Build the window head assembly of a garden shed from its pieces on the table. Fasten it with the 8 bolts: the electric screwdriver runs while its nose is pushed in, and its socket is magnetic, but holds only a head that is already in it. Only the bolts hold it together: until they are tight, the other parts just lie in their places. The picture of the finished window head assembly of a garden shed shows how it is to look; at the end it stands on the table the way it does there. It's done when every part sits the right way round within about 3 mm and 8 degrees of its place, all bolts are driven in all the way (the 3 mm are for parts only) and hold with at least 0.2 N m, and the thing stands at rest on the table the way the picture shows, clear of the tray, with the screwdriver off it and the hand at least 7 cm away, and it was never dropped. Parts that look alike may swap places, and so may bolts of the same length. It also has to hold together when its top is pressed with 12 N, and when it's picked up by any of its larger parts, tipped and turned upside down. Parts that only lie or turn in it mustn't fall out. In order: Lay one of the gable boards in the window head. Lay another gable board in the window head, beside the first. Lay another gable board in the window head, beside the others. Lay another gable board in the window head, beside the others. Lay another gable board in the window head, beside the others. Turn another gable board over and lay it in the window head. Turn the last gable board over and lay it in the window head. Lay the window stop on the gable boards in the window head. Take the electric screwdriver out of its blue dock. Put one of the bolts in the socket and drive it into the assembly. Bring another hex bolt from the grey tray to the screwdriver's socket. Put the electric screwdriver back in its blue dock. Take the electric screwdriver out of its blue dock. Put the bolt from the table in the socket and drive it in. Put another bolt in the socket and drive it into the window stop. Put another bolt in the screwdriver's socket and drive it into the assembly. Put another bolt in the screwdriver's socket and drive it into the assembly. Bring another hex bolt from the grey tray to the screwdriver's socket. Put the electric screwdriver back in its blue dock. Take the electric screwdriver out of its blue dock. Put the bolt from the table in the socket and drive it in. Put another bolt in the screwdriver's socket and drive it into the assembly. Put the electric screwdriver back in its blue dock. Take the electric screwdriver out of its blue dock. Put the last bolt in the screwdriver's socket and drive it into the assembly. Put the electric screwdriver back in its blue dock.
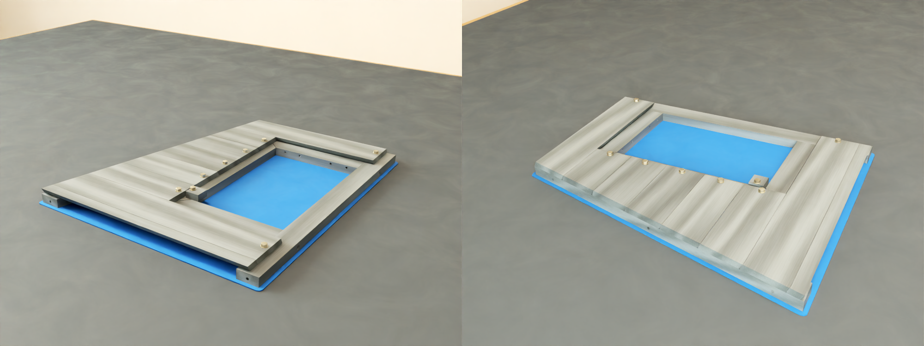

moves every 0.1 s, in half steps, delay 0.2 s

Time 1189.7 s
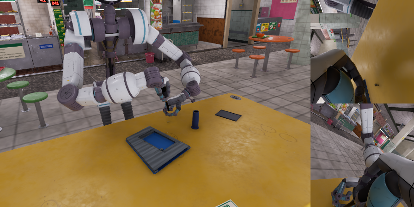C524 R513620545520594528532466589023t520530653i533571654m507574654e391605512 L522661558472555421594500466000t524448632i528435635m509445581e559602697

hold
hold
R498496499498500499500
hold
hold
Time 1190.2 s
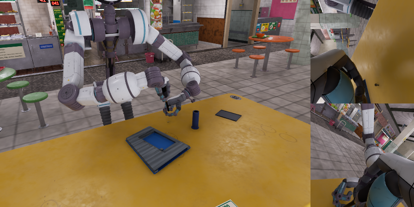C524 R513620545520594528532467589023t520530652i533571654m507574654e391605511 L522661558472555421594500466000t524448632i528435635m509445581e559602697

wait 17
Rt500531491
hold
hold
hold
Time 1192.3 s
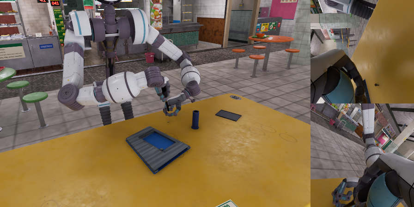C524 R513620545520594528532467589023t520530652i533571654m507574654e391605511 L522661558472555421594500466000t524448632i528435635m509445581e559602697

hold
hold
hold
hold
hold
hold
hold
hold
hold
hold
hold
Rt501532491
hold
hold
Ri497485494
hold
hold
Ri498485494
hold
hold
hold
hold
hold
hold
hold
hold
hold
Rt501532490
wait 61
Rm501480490
hold
Rm500481490
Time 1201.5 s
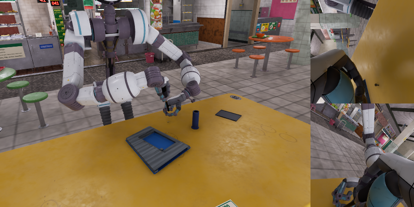C524 R513620545520594528532467589023t520529653i533571654m510575655e391605511 L522661558472555421594500466000t524448632i528435635m509445581e559602697

Ri497485494m497483492
hold
Rt502532490m497482491
Rm499481490
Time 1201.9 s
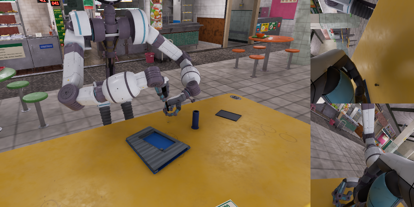C524 R513620545520594528532467589023t520530653i533571654m509575655e391605511 L522661558472555421594500466000t524448632i528435635m509445581e559602697

Rm499480490
hold
Rm498481490
hold
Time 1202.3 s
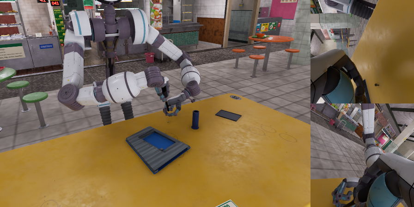C524 R513620545520594528532467589023t520529653i532571654m509575655e391605511 L522661558472555421594500466000t524448632i528435635m509445581e559602697

hold
Rt503532490
Rm499480490
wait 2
Rm498481490
hold
Rt503532490
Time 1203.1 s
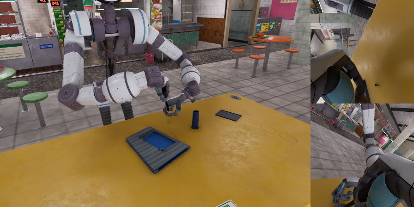C524 R513620545520594528532467589023t520529653i532571654m509575655e391605511 L522661558472555421594500466000t524448632i528435635m509445581e559602697

Rm499480489
hold
hold
hold
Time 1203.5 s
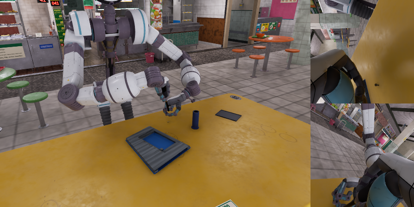C524 R513620545520594528532467589023t520530653i532571654m507575654e391605511 L522661558472555421594500466000t524448632i528435635m509445581e559602697

hold
hold
hold
Rt504532490
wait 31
Lt500499499i500502499m500500501
R495496496 Lt500502500i500499499m500501504
R491494487499504502500 Lt500507501i499494500m500501509
R481492475498508504500i498485494 Lt500508501i499492500m500501510
R470490461496512505500 Lt500507501
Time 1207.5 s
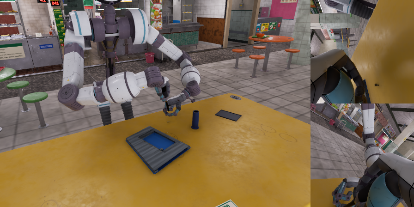C524 R512619544520594528533467589023t520530653i532571654m507575654e390604511 L522661558472555421594500466000t524450632i528433635m509446585e559602697

R456484444495520506500 Lm500500504
R446480432494524508500m500480489e430474480
R441478428496524509500
R442478426496524509500
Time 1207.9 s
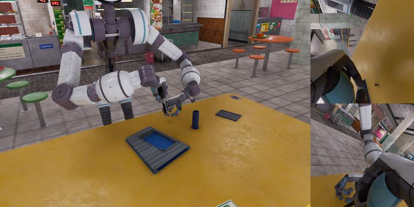C524 R505617534519596523544471585023t520530653i532571654m507575654e379601508 L522661558472555421594500466000t524456633i527427635m509446592e559602697

R444482427493526510500
R446478428493526510500e433466484
R444478427494526508500
R442478426494526508500
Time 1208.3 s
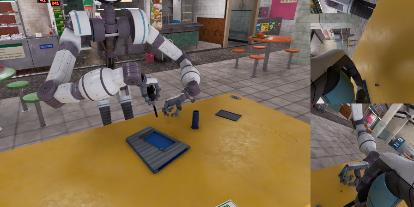C524 R491613516515598514563479575023t520530653i532571654m507575654e364595504 L522661558472555421594500466000t524457633i527427635m509446593e559602697

R444478427493524510500
R446476428493524510500
R446478428493526510500
R443478424493526510500
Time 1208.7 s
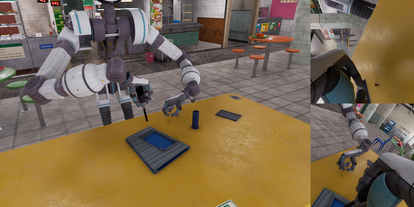C524 R480609501511599508576486564023t520530653i532571654m507575654e351588503 L522661558472555421594500466000t524457633i527427635m509446593e559602697

R442478422493526510500e452460495
R443478424493526510500
R444480427493526510500
R448484431494524508500
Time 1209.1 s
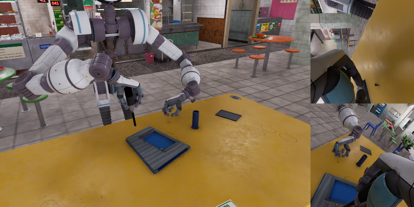C524 R467605484505600502588494548023t520530653i532571654m507575654e341580502 L522661558472555421594500466000t524457633i527427635m509446593e559602697

R452482438494522508500 L500500500
R460486448494518508500
R471488462496512505500
R481492475496508503500
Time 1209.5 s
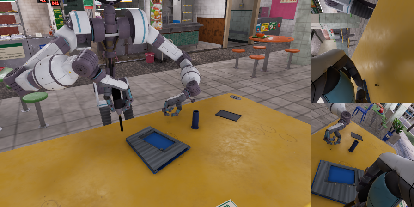C524 R456602470499600498595502532023t520530653i532571654m507574654e334575503 L522661558472555421594500466000t524457633i527427635m509446593e559602697

R489494486
R494494493499502502500 L500500500503500499500
R499496497 L498500499506502496500
L498498499510506494500
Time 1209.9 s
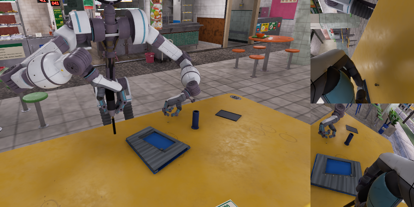C524 R452601465497600497596504526023t520530653i532571654m507575654e333574503 L522661558472555422594500466000t524457633i527427635m509446593e559601697

Rt503532490 L497496496518510491500
L496492494524512487500
L494490493527514484500
L494492495528514482500
